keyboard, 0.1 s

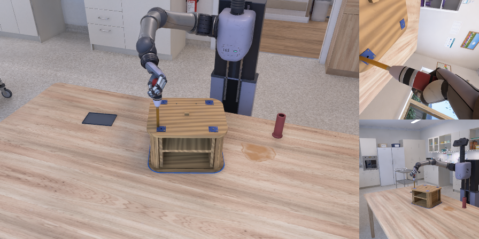R -92 567 993, -34 62 -71, 88 -6 -47, 0, tips 11 41 101, 17 40 102, 2 39 103, -10 40 102. Base. Camera 912, 0 56 83, 100 -1 0

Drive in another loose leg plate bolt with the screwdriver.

> thumb 0 0 -1
